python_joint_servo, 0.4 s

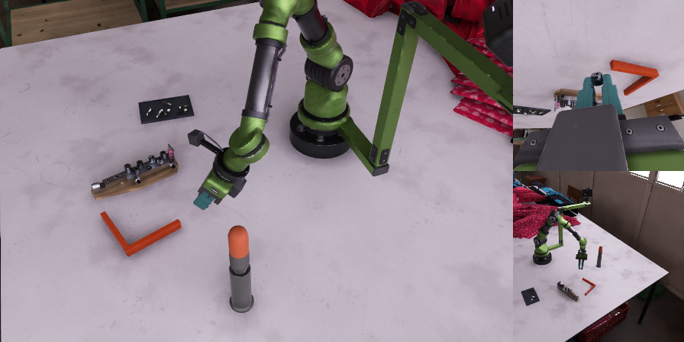R joints -22 26 22 114 -69 61 -76, 371 176 84, 37 -32 -87, 66 75 0, 14. Camera 510 875 858, -25 -67 -70, -93 35 -1
arm.servo_j([-0.384, 0.456, 0.381, 1.984, -1.208, 1.056, -1.319])
arm.gripper.move(0.014)

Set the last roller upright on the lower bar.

arm.servo_j([-0.531, 0.597, 0.153, 1.939, -1.569, 1.396, -1.053])
arm.gripper.move(0.012)
